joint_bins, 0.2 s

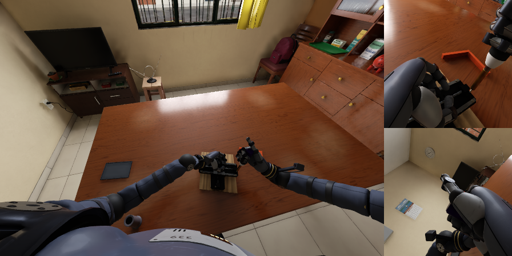R joints 54 59 -108 96 38 62 110, 395 -127 240, -34 90 27, 94 32 10, 0, tips 65 96 78, 21 35 77, 5 33 71, -11 31 66, -27 36 69. L joints 12 16 -48 97 40 -35 41, 420 -112 76, -21 -76 -61, -97 26 0, 3, tips 18 -34 106, 18 -60 108, 6 -44 74, -10 -40 66, -21 -39 59. Torso joints 758. Base. Head 9 50. Camera 126 12 705, 63 10 -77, 16 -99 0

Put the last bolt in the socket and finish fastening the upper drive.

128 128 128 127 128 128 128 0 128 128 128 128 128 128 128 128 128 128 128 128 128 128 128 128 128 128 128 128 128 128 7 128 128 128 128 128 128 128 128 128 128 128 128 128 128 128 128 128 128 128 128 128
